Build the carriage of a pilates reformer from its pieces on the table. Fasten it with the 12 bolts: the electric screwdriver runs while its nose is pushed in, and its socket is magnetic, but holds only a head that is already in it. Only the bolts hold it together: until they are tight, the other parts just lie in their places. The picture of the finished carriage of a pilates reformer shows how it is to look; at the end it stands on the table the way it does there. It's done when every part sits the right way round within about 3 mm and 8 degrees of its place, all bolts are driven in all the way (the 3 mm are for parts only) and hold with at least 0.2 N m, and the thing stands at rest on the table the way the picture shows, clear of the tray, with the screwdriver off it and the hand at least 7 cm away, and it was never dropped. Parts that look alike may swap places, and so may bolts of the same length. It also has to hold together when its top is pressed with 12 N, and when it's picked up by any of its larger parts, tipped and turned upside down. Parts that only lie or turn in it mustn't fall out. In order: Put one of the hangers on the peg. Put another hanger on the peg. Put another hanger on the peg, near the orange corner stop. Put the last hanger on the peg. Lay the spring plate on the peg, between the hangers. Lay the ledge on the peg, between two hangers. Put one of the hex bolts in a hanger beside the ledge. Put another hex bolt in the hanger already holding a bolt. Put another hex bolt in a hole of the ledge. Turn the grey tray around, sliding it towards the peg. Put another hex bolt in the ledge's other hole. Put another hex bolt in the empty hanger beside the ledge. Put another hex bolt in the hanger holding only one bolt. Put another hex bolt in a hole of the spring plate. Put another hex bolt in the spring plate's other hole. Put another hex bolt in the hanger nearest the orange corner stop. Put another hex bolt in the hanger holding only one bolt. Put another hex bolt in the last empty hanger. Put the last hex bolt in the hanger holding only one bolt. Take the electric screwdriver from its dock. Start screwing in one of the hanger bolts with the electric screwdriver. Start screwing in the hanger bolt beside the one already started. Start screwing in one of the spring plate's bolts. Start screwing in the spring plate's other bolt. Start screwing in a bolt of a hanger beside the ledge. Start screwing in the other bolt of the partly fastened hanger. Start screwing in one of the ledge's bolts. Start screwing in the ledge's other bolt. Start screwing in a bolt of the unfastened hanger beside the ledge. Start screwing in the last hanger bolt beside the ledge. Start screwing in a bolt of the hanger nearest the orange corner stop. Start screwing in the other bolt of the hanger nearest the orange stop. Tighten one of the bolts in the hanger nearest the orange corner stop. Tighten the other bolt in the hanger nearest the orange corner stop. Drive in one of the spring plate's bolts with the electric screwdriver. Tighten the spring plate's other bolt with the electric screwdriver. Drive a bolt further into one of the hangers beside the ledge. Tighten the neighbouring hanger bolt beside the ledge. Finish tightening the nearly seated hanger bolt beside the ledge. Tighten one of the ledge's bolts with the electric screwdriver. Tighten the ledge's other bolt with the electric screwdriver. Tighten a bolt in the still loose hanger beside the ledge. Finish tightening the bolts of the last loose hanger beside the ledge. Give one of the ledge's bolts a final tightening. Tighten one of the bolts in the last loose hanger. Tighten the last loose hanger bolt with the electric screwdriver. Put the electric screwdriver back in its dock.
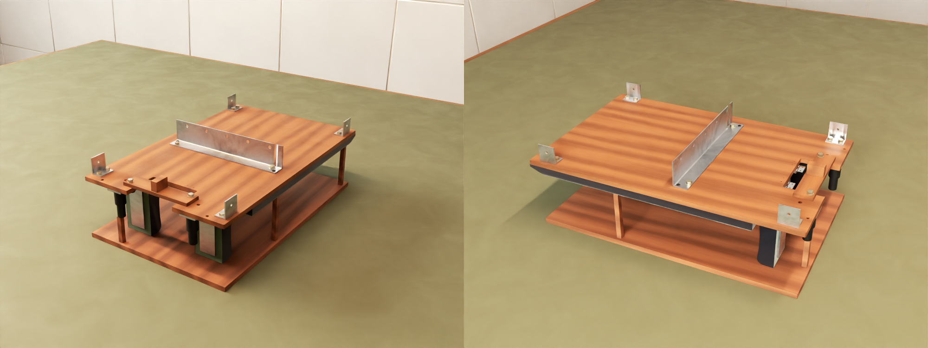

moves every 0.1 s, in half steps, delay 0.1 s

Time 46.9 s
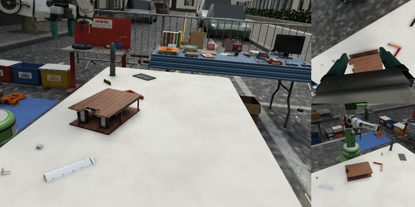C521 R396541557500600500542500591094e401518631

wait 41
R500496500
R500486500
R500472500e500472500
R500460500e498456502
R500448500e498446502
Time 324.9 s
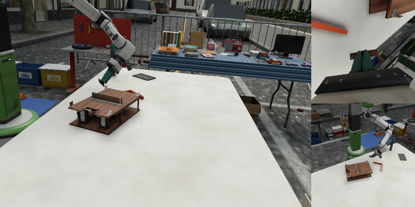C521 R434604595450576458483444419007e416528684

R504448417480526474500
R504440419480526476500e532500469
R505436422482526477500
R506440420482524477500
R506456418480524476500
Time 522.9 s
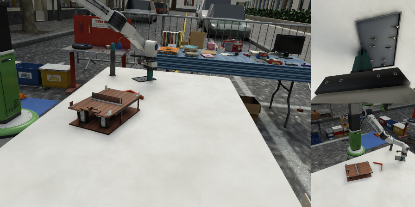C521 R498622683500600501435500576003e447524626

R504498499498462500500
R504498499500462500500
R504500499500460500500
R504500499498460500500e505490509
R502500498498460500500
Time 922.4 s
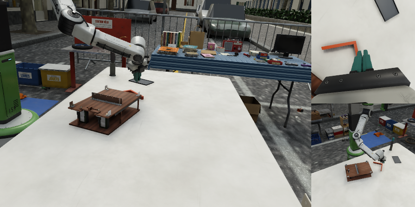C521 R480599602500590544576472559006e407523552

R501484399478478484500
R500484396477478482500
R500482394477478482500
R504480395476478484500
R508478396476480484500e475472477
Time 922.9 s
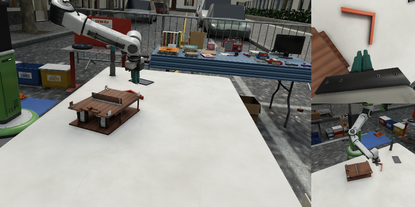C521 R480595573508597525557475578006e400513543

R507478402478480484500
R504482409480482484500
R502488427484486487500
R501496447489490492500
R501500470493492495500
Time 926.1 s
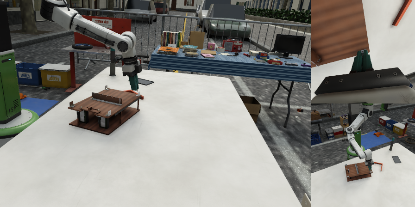C521 R482596547519598508538485591006e394509538

R500510498
R500510498
R498510500
R498510502
R500510500
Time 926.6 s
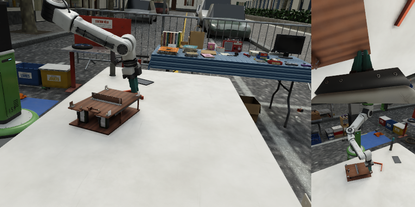C521 R482599547519598508538485591006e394510539

R500508500
R500506500
R500504500
R500504500
hold
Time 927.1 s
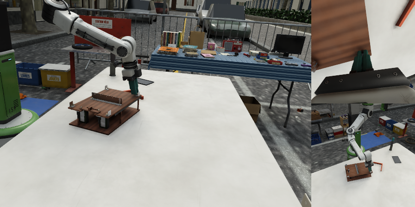C521 R482600547519598508538485591006e394512540

R500502500
R500504500
R500500500
hold
hold
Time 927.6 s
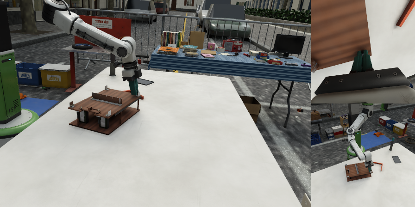C521 R482601546519598508538485591006e395512540

hold
hold
hold
hold
hold
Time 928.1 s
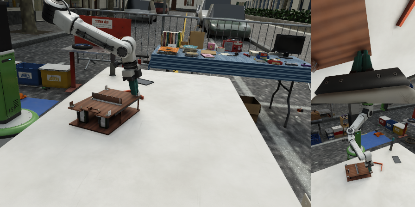C521 R482601546519598508538485591006e395512540

hold
hold
hold
R498502500
hold
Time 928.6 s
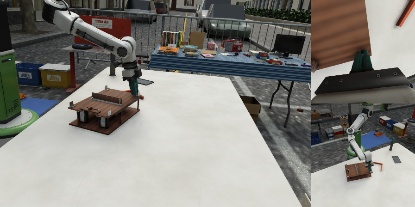C521 R482601546519598508538485591006e395512540

R498502498
R500502498
hold
R500500502
hold
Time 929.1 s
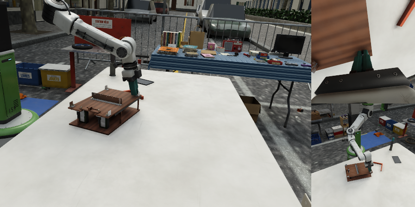C521 R482601546519598508538485591006e395512540

R498498502
hold
hold
R500500500
hold
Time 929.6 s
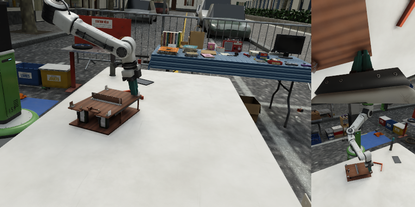C521 R482601546519598508538485591006e394512540

hold
R500500500496500497500
R500502500492500497500
R500502502489502496500
R500500502487500494500
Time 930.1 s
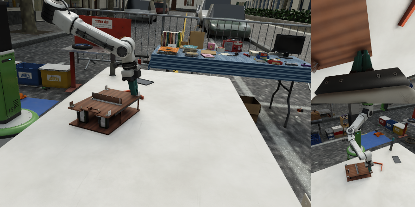C521 R482601546520598505538487592006e394512540

R500500500487500494500
R500502500489500494500
R500502502490500496500
hold
hold
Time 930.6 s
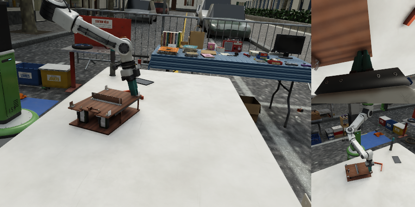C521 R482602547525597494538496592006e394509538

hold
hold
hold
hold
hold
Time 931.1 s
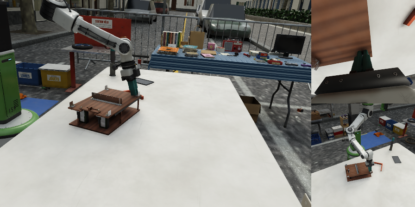C521 R482602547525597494538496592006e394509538

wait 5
R500500500500500500514
R500500498500500500506
hold
hold
hold
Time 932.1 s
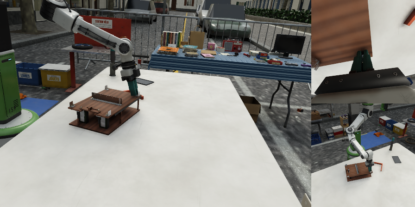C521 R482602547525597494538496592012e394509538

hold
hold
R500496500
R500492500500500500528
R500484500
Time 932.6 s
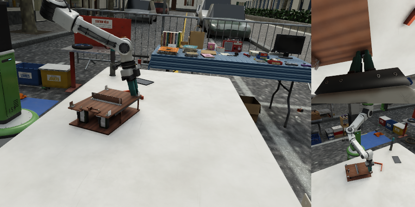C521 R482602547525597494538496592012e394509538

R500476500
R500470502
R497466504
R497468504
R498476502
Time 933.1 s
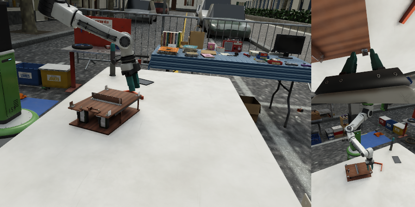C521 R481594547525597494538496592040e393505537

R498488502
hold
R500498500
hold
hold
hold
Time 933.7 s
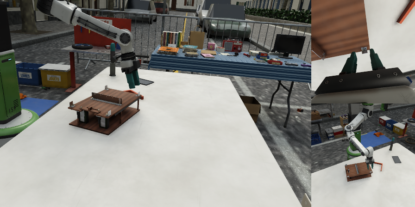C521 R481592547525597494538496592040e392503536

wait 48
R500498500
R500490502
R499480508502502500503
R497478520508508503500
R495484540513512504500
R495496564519520507500
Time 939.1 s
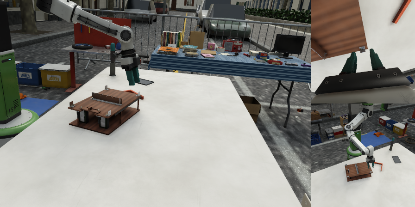C521 R481589549524597496540494591040e392501535

R494508584525526508495
R491516596529528509500e509540516
R489518600529528511500
R488518602529528511505
R490518602531530511500
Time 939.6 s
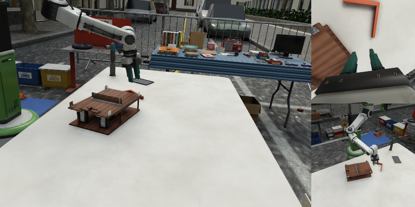C521 R479592574517597515563478574038e395508538

R491518600531530511500e499552526
R490520602531530509500
R493520600529530509500
R495518601529530511500
R495518601531530511500
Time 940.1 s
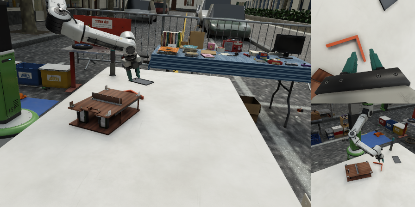C521 R477597601515592537583468545038e395521545

R493518600531530509500
R493518600529528509500e485562542
R493516600529528509500
R495516601531530509500
R493516596531530509500
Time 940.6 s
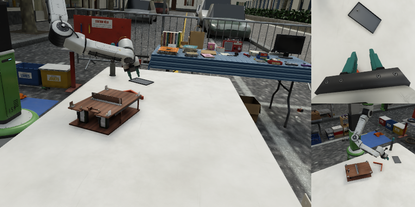C521 R475602629520580557594469511038e393537556

R494516594529530511500
R496516595529530511500
R498516595529530509500e472558566
R497518597531530509500
R497516597531530509500
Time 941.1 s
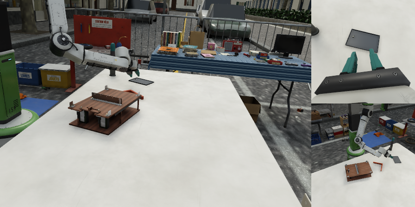C521 R475606655531564570595480477038e387552571

R498516595529530511500
R497516589527528509500e470540578
R497512579523524508500
R498508557517518505500
R498506534511512504500
